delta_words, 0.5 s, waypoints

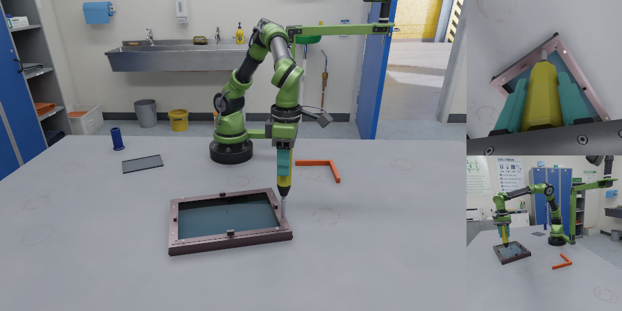R 108 390 703, 0 100 0, -27 0 -96, 34. Camera 581, -2 45 89, 100 4 0

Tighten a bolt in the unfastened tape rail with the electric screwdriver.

R right 1 down 6 tipaway 0 close 33
